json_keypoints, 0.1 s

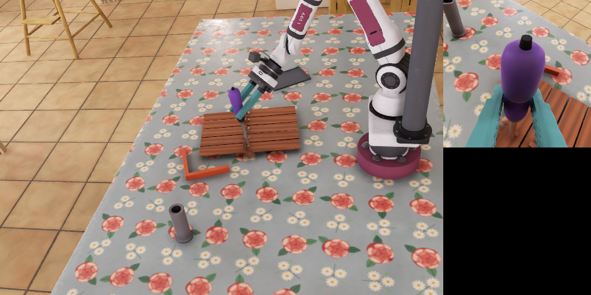R 423 3 163, 61 51 -61, 64 -77 0, 29. Camera 111 1071 959, 26 -73 -64, -97 -22 -14
{"arm": {"points": [349.6, -57.6, 236.4, 407.1, 22.1, 163.4, 438.6, -15.9, 163.3]}}

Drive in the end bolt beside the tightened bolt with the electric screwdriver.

{"arm": {"points": [350.0, -57.7, 230.7, 410.1, 18.7, 157.5, 435.5, -11.7, 157.3]}}
